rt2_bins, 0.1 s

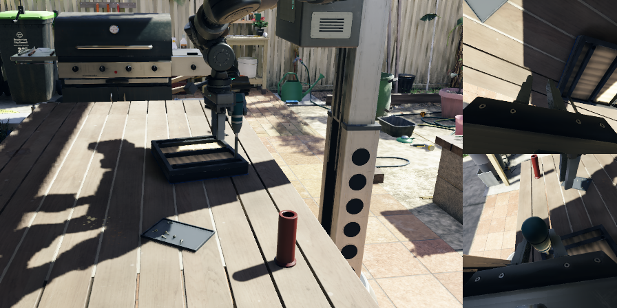R 296 106 198, -11 76 -63, 99 15 0, 36. L 367 280 181, 0 0 -100, 25 -97 0, 28. Base. Camera 453 1439 543, -10 -93 -34, -99 10 2

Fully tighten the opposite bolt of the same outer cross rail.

0 128 128 128 128 128 128 254 128 128 128 128 128 128 189 128 128 128
